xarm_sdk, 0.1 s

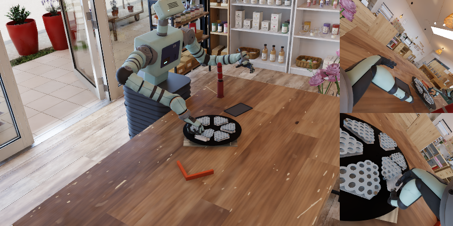R 533 -370 38, -5 -1 -100, 97 23 -5, 8, tips 15 25 90, 15 54 91, 5 36 62. L 476 295 155, 0 -100 -3, -100 0 10, 81, tips 13 10 103, 18 -88 105, 4 -90 106. Base. Camera 1387 -1623 1007, -55 68 -48, 80 60 -7
right.set_servo_cartesian([532.8, -369.7, 38.2, -177.2, -0.3, 103.5])
right.set_gripper_position(82)
right.move_thumb(14.8, 24.9, 90.3)
right.move_index(14.6, 54.2, 91.3)
right.move_middle(5.4, 36.4, 62.4)
left.set_servo_cartesian([475.7, 295.2, 154.7, 105.9, -84.3, -15.7])
left.set_gripper_position(850)
left.move_thumb(13.0, 10.2, 103.2)
left.move_index(18.0, -88.1, 104.6)
left.move_middle(3.7, -89.7, 105.5)
base.move(0.0, 0.0, 0.0)

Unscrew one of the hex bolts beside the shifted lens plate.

right.set_servo_cartesian([534.1, -369.7, 38.7, -177.6, -0.2, 84.0])
right.set_gripper_position(85)
right.move_thumb(14.8, 25.0, 90.3)
right.move_index(14.3, 53.9, 91.3)
right.move_middle(5.4, 36.1, 62.4)
left.set_servo_cartesian([475.8, 295.1, 154.9, 106.4, -84.4, -16.1])
left.move_thumb(13.2, 9.6, 103.2)
left.move_index(18.0, -89.0, 104.3)
left.move_middle(3.8, -89.9, 105.5)
base.move(0.1, 0.1, 0.0)
